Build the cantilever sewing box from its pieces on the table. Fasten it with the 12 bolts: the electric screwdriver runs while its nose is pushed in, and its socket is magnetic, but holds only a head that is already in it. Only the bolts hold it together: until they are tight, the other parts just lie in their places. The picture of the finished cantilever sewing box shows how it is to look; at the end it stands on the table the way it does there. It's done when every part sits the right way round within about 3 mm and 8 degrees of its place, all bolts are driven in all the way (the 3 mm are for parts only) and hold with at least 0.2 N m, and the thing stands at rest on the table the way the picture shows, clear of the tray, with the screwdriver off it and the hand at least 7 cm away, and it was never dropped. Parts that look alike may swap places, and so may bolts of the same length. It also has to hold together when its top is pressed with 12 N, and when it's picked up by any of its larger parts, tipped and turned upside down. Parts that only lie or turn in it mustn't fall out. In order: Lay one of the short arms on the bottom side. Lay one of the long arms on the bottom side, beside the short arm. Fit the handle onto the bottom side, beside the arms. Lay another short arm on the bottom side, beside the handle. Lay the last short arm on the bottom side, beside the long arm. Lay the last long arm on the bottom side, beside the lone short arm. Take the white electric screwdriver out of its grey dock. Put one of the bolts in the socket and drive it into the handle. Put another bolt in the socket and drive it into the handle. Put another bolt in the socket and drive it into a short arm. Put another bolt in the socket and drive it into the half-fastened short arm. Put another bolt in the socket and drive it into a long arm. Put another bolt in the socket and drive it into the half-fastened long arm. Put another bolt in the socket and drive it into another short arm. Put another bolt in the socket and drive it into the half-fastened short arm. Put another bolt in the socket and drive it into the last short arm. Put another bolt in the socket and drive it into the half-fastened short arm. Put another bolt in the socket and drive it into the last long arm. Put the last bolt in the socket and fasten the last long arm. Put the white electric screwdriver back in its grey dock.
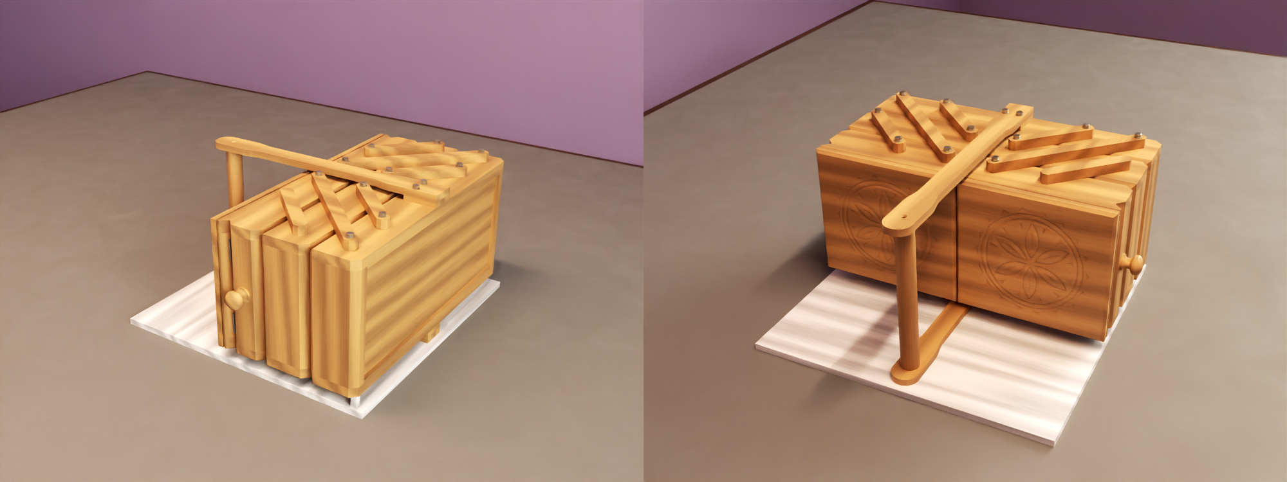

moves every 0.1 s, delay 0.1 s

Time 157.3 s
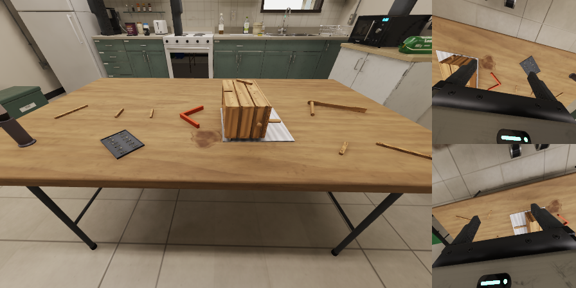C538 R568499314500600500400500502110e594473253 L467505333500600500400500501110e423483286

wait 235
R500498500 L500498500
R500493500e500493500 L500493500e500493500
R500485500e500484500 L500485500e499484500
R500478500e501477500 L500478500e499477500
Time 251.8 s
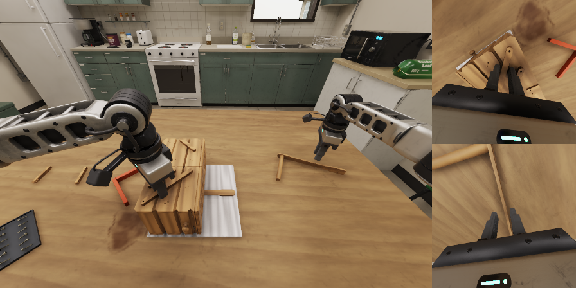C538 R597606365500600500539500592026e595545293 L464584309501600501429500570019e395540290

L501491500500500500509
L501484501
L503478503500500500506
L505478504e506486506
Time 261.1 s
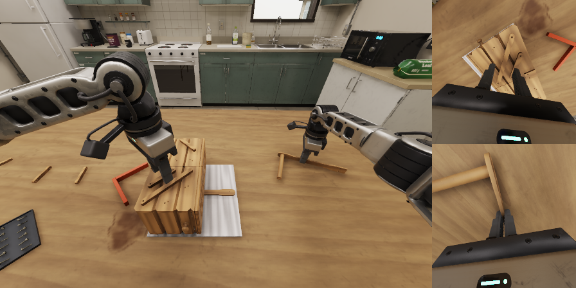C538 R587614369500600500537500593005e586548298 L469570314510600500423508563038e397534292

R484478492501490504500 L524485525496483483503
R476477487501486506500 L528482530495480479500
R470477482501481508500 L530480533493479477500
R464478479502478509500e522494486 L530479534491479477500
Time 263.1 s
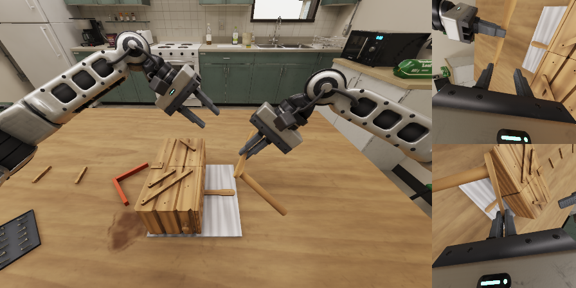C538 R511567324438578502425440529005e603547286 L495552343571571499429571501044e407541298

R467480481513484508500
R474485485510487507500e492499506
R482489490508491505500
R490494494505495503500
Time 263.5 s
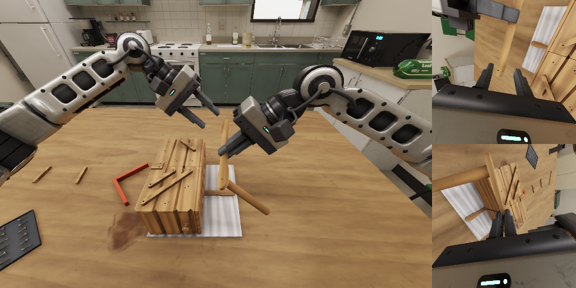C538 R500561318430571501429430504005e600548289 L495553343571571499429571501044e407541298

R495498497502498501500
R498499499
hold
hold
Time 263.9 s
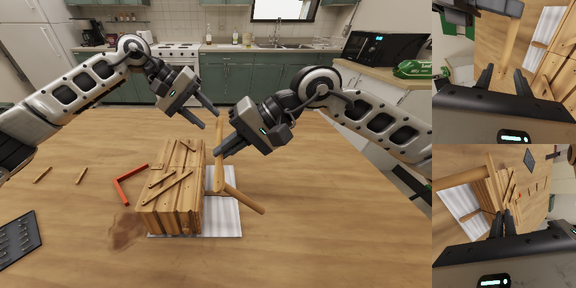C538 R498560317429571501429429501005e599548289 L495553343571571499429571501044e407541298

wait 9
L501501500500500500497
L503503501
L506506501500500500497
L509509502
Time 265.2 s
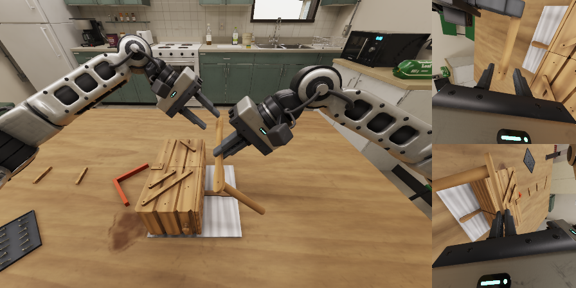C538 R498560317429571501429429501005e599548289 L496554343571571499429571501038e407542298

L511511503500500500497
L510511503
L508509502
L506505501
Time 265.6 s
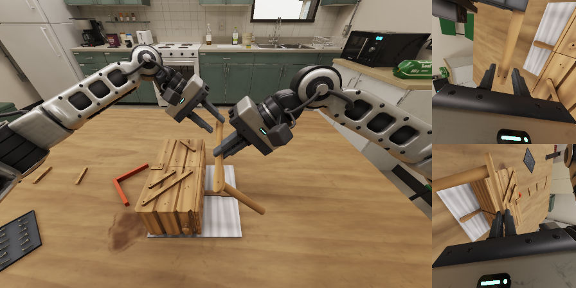C538 R498560317429571501429429501005e599548289 L500559344571571499429571501035e410544299

L503503500
L501501500
hold
L500500500500500500465
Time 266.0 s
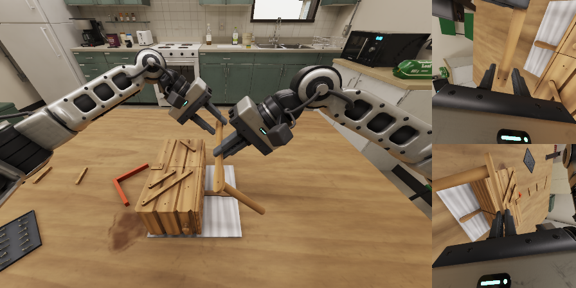C538 R498560317429571501429429501005e599548289 L501559344571571499429571501035e411544300

hold
hold
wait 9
R500500500500500500514
hold
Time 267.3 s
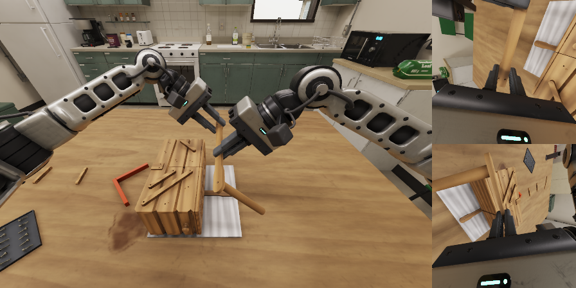C538 R498560317429571501429429501006e599548290 L501559344571571499429571501023e411544300

hold
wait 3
R501499500
R502498500
R503496500 L499499500
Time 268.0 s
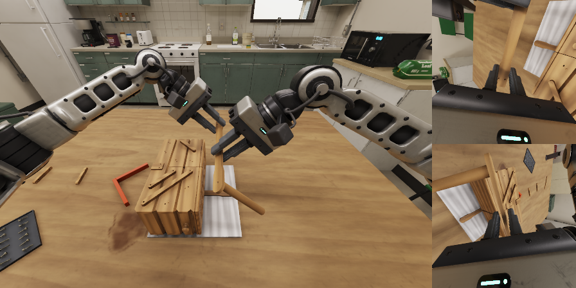C538 R499559317429571501429429501019e599548289 L501559344571571499429571501023e411544300

R507493500 L498498500
R513489500500501500500 L496496500499500500500
R519487500498504499500 L492494499498498501500
R525486501495509499505 L488493499497496503500
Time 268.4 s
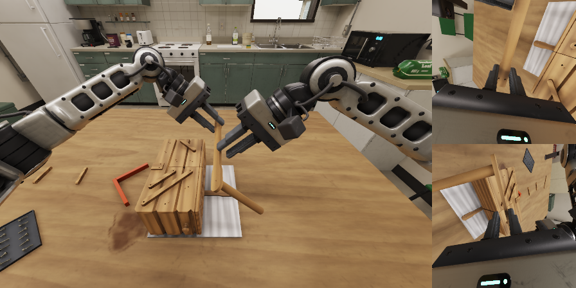C538 R504555317430571502429430504019e602546287 L499558344570571499429570499023e410543299

R530489502490515498500 L484496497493492505500
R534492504487522498500 L482501495489488508500
R538496505483528498500 L480506494487483511500
R541498506482533498500 L480509492485480513500
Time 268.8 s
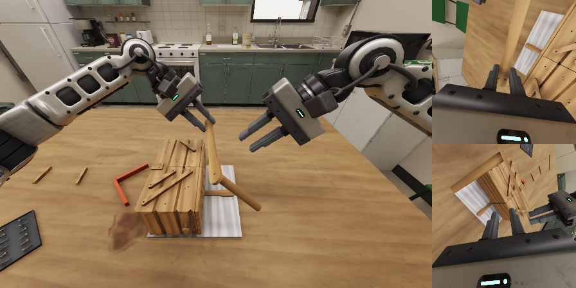C538 R518552318433574510434435538024e611542279 L491558342562578500424561477023e406540298

R542499507481535498500 L480511491485478514500
R542500507482536500504 L480511492485477514500
R543500506483537501500 L479512492486476514500
R544499506483538502500 L479512492488475514500
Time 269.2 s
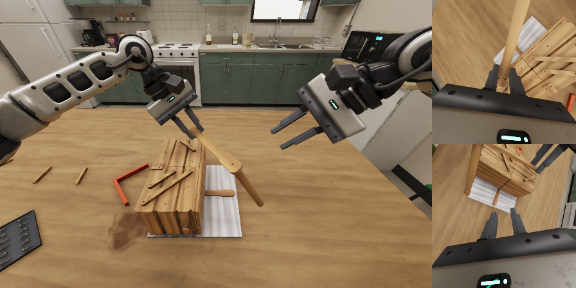C538 R536552321443579523466452581028e619538268 L483563339545589500428536441023e404535297

R544498506484538504500 L479511492490475514500
R544499507486538505503 L479511491490474513500
R544500506487538506500 L479511491491473513500
R544499506488538507500 L479510492493473514500
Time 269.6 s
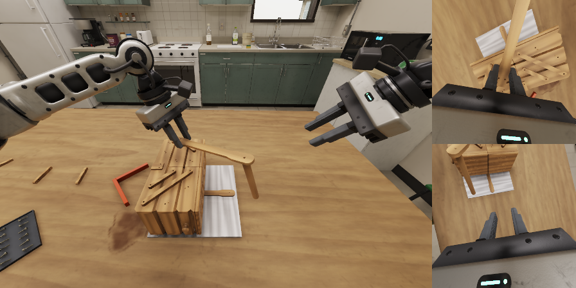C538 R555551324453581535519471594031e625535255 L474568335526596500452514414023e402532295

R543499506489538508500 L479510493495473514500e498490498
R542499506490538509500e505494477 L480511492496474513500
R540498506491536509500 L481512493497476512500
R536497505494532508500 L485513494498480510500
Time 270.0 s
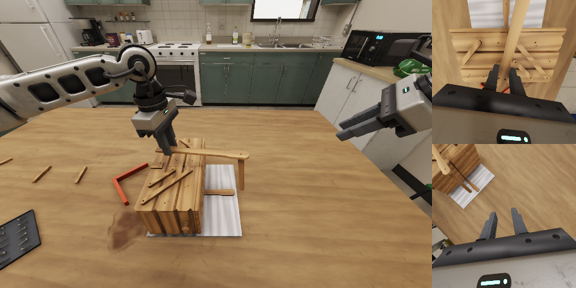C538 R573550327465582545569490572031e628533245 L465572332507600501486502401023e401529295

R528500503495525507500 L489516496499486507500
R520499502497518505500 L493514498500492504500
R511499502498510503500 L497512499
R505500501499505501500 L500510499500499500500
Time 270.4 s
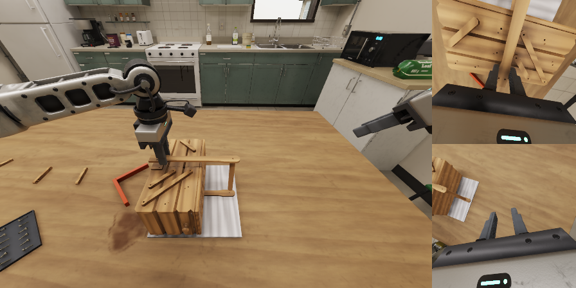C538 R582550328472582550587500550031e628532241 L462578331499600500500500400023e400530294

L500506500
L500503500
hold
hold
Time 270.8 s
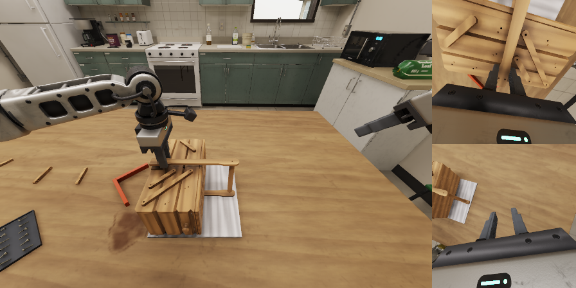C538 R583550328472582550587500549031e628532241 L462580331499600500501500400023e400531294

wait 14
L500501500
L500503500
L500504500
L500505500
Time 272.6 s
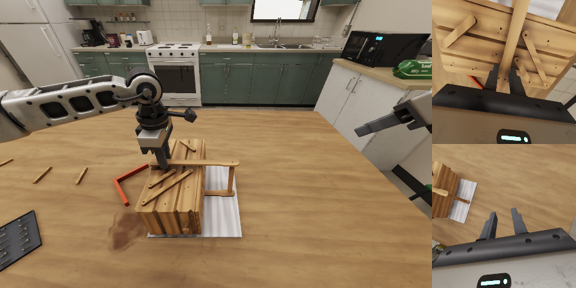C538 R583550328472582550587500549031e628532241 L462581331499600500501500400023e400531294

L500504500
L499504500
L499504500
L500504500
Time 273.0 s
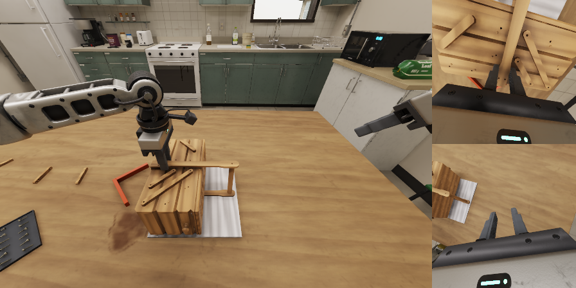C538 R583550328472582550587500549031e628532241 L462583331499600500501500400023e400532294

hold
L500501499
hold
L500502500
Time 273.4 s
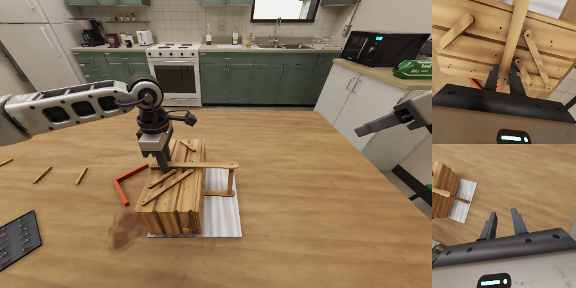C538 R583550328472582550587500549031e628532241 L462583331499600500501500400023e400532294

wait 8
L500502500500500500515
L500502500500500500509
hold
hold
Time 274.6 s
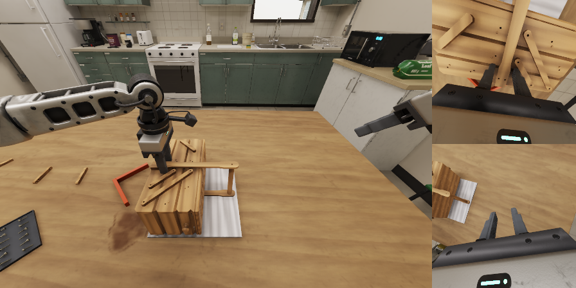C538 R583550328472582550587500549031e628532241 L462584330499600500501500400032e400533294

hold
hold
L500499500
hold
L500496500
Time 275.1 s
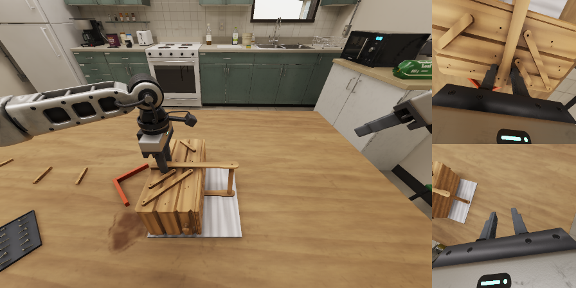C538 R583550328472582550587500549031e628532241 L462584330499600500501500400032e400533294

L500491500
L500485500500500500509
L500480500
L500479500500500500509
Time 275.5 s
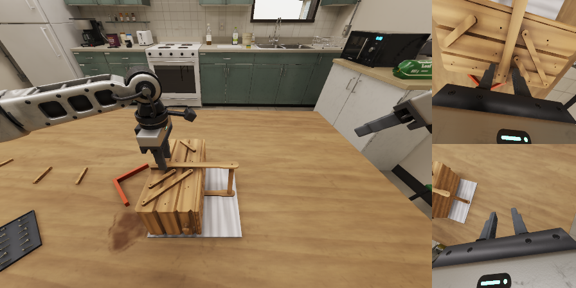C538 R583550328472582550587500549031e628532241 L462578330499600500501500400041e400530294

L500482500
L500489500
L500495500
hold
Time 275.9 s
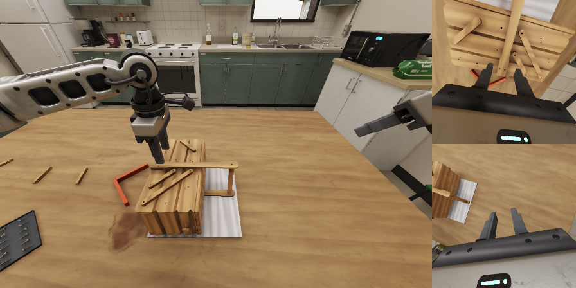C538 R583550328472582550587500549031e628532241 L462573330499600500501500400046e400528294

L500500500
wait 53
R501500499 L501500500 B499500497
R503500498500501500500 L503500501 B498500491
R507500494500502501500 L507500502500502500500 B496500483
R511500491501503501500 L511500503500503500500 B495500475
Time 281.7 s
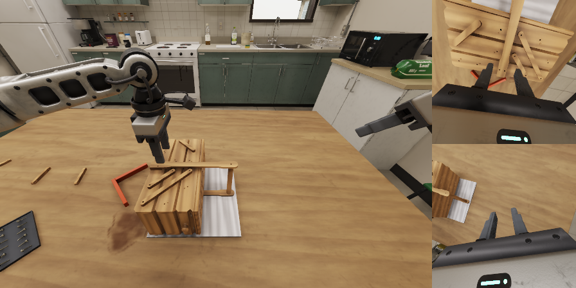C538 R584550327473582550588500548031e629531237 L463573331500600500500500400046e402528296

R513499489501503500500 L514500503500504500500 B493500467
R513500489500503500500 L514499504500504500500 B492500460
R512500489500503500500e500500485 L514500504500503500500 B490501453
R512500489500504500500 L513500503500503500500 B488501447
